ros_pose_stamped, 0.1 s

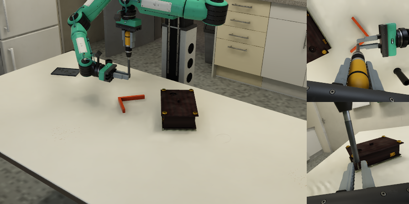R 546 151 140, -34 93 -10, 94 34 -1, 14. L 541 162 298, 0 -1 -100, 0 -100 1, 30. Base. Camera 1821 1258 860, -71 -53 -45, -60 80 1
right_pose: {position: {x: 0.5456, y: 0.1514, z: 0.1401}, orientation: {x: -0.426, y: -0.605, z: -0.383, w: 0.553}}
right_gripper: {position: 0.0139}
left_pose: {position: {x: 0.5409, y: 0.1621, z: 0.2981}, orientation: {x: 1.000, y: 0.001, z: 0.002, w: 0.003}}
left_gripper: {position: 0.0300}
base: {forward: 0.0000, left: 0.0000, turn_left: 0.000}

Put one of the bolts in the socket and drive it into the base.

right_pose: {position: {x: 0.5456, y: 0.1508, z: 0.1398}, orientation: {x: -0.426, y: -0.605, z: -0.383, w: 0.553}}
left_pose: {position: {x: 0.5408, y: 0.1620, z: 0.2990}, orientation: {x: 1.000, y: 0.000, z: 0.000, w: 0.005}}
left_gripper: {position: 0.0200}
base: {forward: 0.0000, left: -0.0001, turn_left: 0.000}
